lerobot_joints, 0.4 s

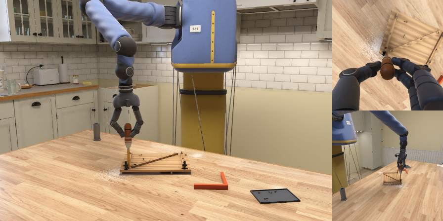R joints 95 37 -123 86 -60 7 27, 823 -308 189, -3 2 -100, -39 92 3, 18, tips 0 -25 175, 15 18 177, -15 14 176. Torso joints 901. Base. Camera 2032 17 523, -97 -13 -19, -13 99 0
{"j1.pos": 94.6, "j2.pos": 36.8, "j3.pos": -123.4, "j4.pos": 86.3, "j5.pos": -59.9, "j6.pos": 7.3, "j7.pos": 26.6, "grip.pos": 12, "thumb_x.pos": 0.0, "thumb_y.pos": -24.9, "thumb_z.pos": 174.8, "index_x.pos": 15.2, "index_y.pos": 17.8, "index_z.pos": 176.7, "middle_x.pos": -15.2, "middle_y.pos": 13.6, "middle_z.pos": 176.0, "t1.pos": 900.8, "forward.pos": 0.0, "left.pos": 0.0, "turn_left.pos": 0.0}

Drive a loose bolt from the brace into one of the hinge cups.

{"j1.pos": 94.4, "j2.pos": 36.6, "j3.pos": -123.4, "j4.pos": 86.1, "j5.pos": -59.9, "j6.pos": 7.4, "j7.pos": 26.6, "grip.pos": 2, "thumb_x.pos": 0.0, "thumb_y.pos": -5.2, "thumb_z.pos": 167.3, "index_x.pos": 15.2, "index_y.pos": -2.1, "index_z.pos": 167.9, "middle_x.pos": -15.2, "middle_y.pos": 2.3, "middle_z.pos": 171.3, "t1.pos": 900.9, "forward.pos": 0.0, "left.pos": 0.0, "turn_left.pos": 0.0}
